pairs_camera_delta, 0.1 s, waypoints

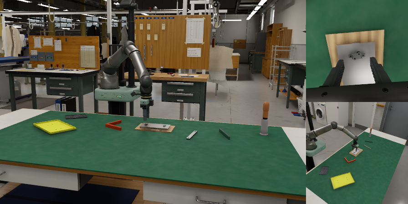R -42 96 1895, 0 98 21, 24 -21 95, 52. Base. Camera 532, 1 -98 -20

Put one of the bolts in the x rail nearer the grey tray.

position x=+0 y=-2 z=+0 rotation rx=+0.1 ry=+0.0 rz=+0.0 | base forward=+0 left=+1 turn_left=+0.0
